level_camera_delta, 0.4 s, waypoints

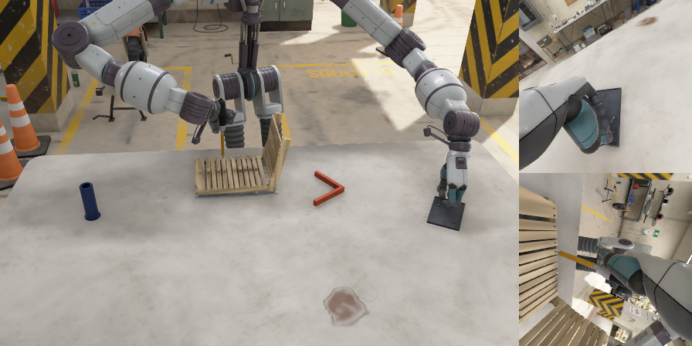R -65 798 1561, 84 44 33, -42 14 90, 0, tips 86 117 98, 31 58 100, 7 49 87. L 586 944 1291, -11 99 7, -3 -7 100, 2, tips 24 -42 133, 27 -74 135, 9 -55 93. Base. Camera 966, 0 54 84, 100 0 0

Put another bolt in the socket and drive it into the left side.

R500496500t497501501i500499495m501502494 L500500500500500500499t500500500i500500500m500500499 B500500500
